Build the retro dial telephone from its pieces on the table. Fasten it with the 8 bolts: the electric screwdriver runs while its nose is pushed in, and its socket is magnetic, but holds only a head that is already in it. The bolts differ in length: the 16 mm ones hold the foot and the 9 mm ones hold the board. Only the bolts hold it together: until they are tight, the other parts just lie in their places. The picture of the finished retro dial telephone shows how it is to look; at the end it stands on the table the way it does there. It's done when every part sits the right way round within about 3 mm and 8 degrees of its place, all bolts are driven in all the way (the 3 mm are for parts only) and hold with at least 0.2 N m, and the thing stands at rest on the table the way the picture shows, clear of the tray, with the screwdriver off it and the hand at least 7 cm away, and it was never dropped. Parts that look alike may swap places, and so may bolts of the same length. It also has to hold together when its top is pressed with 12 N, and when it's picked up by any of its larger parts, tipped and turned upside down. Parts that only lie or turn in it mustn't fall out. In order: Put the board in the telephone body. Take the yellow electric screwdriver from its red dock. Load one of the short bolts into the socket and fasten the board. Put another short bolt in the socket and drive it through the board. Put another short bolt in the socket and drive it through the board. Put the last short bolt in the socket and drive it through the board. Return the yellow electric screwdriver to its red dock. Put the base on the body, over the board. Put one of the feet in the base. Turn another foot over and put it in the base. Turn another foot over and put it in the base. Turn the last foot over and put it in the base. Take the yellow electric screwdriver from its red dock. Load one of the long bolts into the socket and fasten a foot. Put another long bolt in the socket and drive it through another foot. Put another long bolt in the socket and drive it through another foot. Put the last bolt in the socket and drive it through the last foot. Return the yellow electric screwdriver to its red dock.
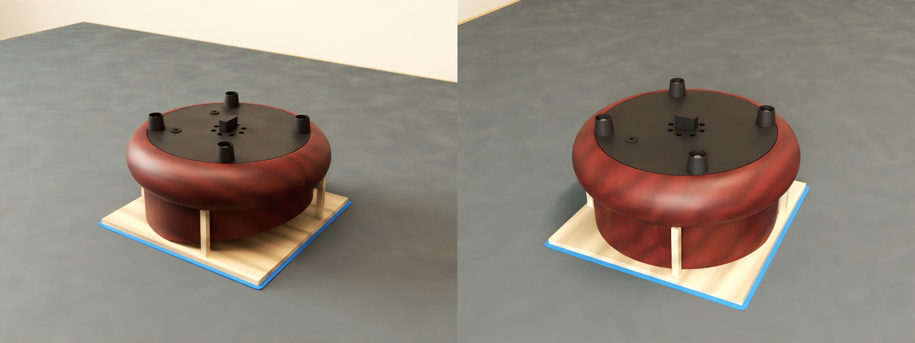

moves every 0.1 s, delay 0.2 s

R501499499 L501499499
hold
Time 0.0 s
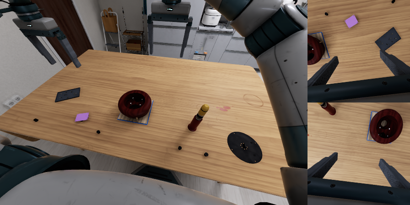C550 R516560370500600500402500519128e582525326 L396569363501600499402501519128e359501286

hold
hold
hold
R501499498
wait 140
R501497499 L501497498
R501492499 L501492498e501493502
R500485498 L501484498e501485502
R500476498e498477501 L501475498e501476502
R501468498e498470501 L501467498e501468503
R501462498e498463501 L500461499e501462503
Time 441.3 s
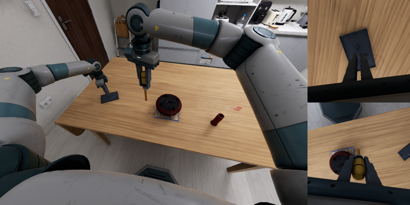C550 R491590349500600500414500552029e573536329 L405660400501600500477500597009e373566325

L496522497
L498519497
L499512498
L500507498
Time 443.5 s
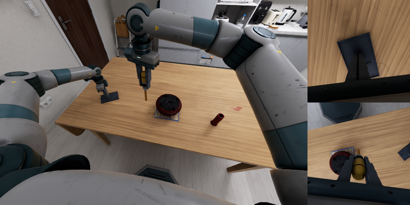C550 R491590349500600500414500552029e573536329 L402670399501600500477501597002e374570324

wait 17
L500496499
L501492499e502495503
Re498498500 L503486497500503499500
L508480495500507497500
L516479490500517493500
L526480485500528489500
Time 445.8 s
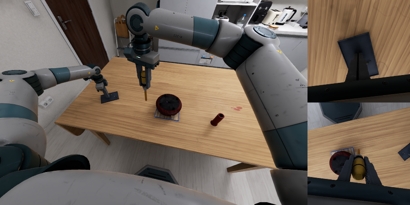C550 R491590349500600500414500552029e573536329 L402667399502600500480501598002e373567324

L535483479501537485500
L541485476502543482500
L544486475505546480500
L544486474507547478500
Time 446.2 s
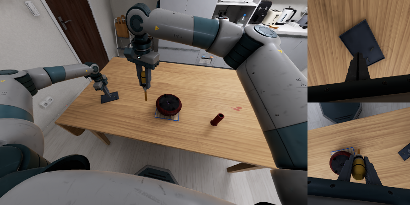C550 R491591349500600500414500552029e573535329 L412661394515599498514500599002e369566321

L545486474509546478500
L545486474512546477500
L545485474514545477500
L545485474517544476500
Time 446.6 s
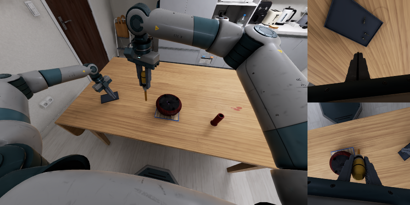C550 R491590349500600500414500552029e573535329 L426658386535593494559483579002e366568317

L545485475519542476500
L544485476521541475500
L543484476523539475500
L543484475525538475500
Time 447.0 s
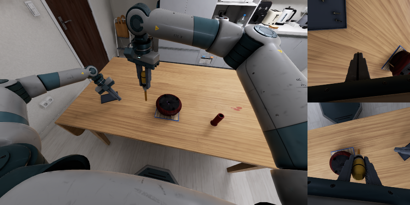C550 R491591349499600500414500552029e573535329 L440653379554584490580453539002e364572313

L543484475528536474500
L543484475530535474500
L542483475532533473500e500519493
L542483475533531473500
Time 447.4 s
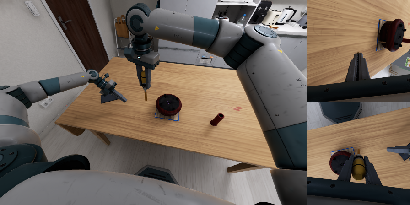C550 R491591349499600500414500552029e573535329 L453649372570570487569429490002e363577310

L542483475534529473500
L542484475536526473500
L542484475537524472500
L542484475539522472500
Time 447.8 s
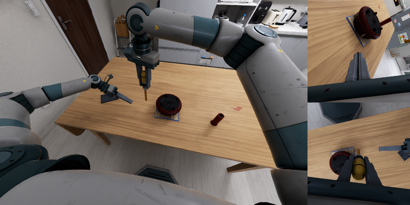C550 R491590349499600500414500552029e573535329 L466643364583553484537426444002e363584308

L542483475540520472500
L541483475541517472500
L540483476541514472500
L539484476540512473500
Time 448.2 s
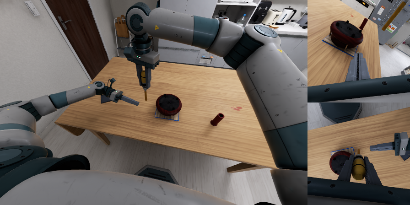C550 R491590349499600500414500552029e573535330 L479639357593534483501452412002e365594304

L533486480534509476500
L525489484527506482500
L516492490517504488500
hold
